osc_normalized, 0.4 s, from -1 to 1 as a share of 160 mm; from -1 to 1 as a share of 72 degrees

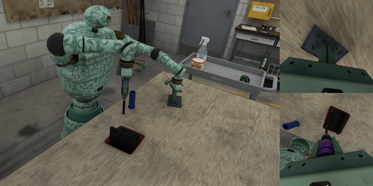R 512 -212 270, -1 0 -100, 62 -78 0, 35. L 608 256 28, -1 -2 -100, -72 69 -1, 3. Base. Camera 1030 -970 784, -43 75 -50, 84 53 9

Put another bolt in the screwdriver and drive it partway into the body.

[-0.011, 0.128, 0.149, 0.000, 0.000, 0.000, 0.54, -0.117, -0.423, 0.158, -0.219, 0.079, 0.070, 1.00, 0.000, 0.000, 0.000]
